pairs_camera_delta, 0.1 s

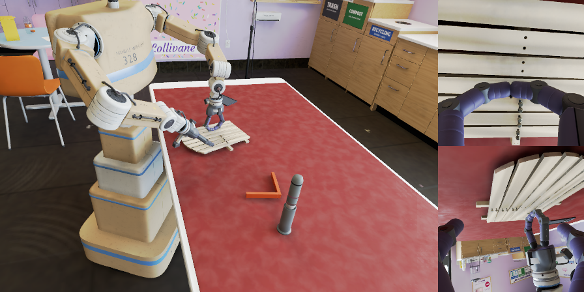R -77 -43 1227, 37 20 91, -72 -56 42, 110, tips 0 -64 146, 0 63 147. L -26 -75 1412, -6 83 56, 80 -29 52, 0, tips 0 6 130, 0 -7 130. Base. Camera 758, 6 -83 -56

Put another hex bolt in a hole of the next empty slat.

R: position x=+0 y=+0 z=+0 rotation rx=-0.1 ry=+0.0 rz=+0.0 thumb thumb_x=+0 thumb_y=+0 thumb_z=+0 index index_x=+0 index_y=+0 index_z=+0 | L: position x=+1 y=-5 z=-2 thumb thumb_x=+0 thumb_y=-2 thumb_z=-2 index index_x=+0 index_y=+5 index_z=-2 | base forward=+0 left=+0 turn_left=+0.0
